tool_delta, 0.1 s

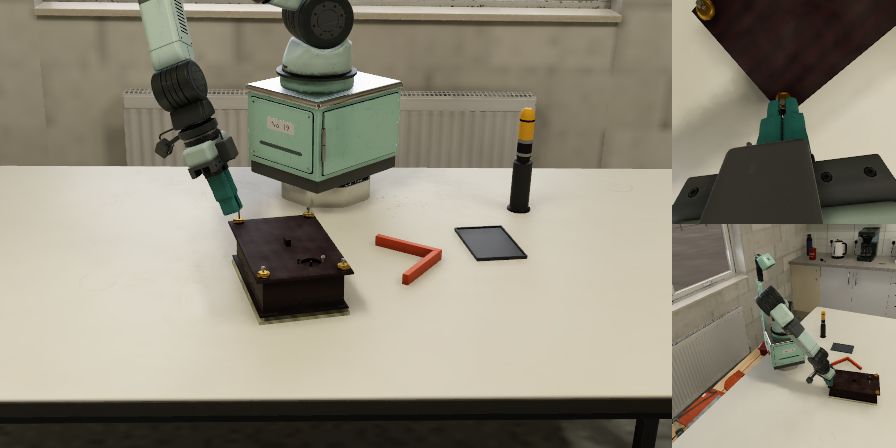R -171 601 1560, 38 92 -11, -26 0 -97, 6. Camera 710, 1 38 93, 100 -2 0

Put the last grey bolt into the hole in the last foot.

R500503501500500500494
